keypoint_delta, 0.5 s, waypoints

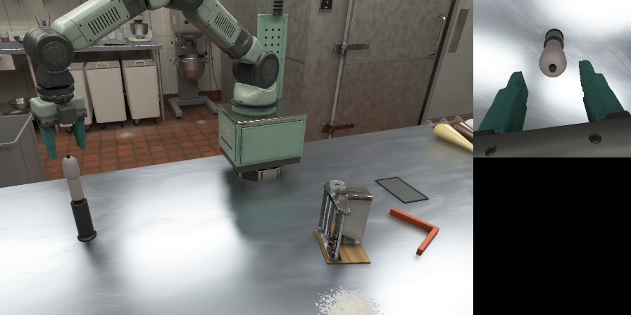R -392 311 676, -11 99 9, 65 0 76, 56. Camera 579, 1 44 90, 100 -1 0

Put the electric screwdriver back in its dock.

done
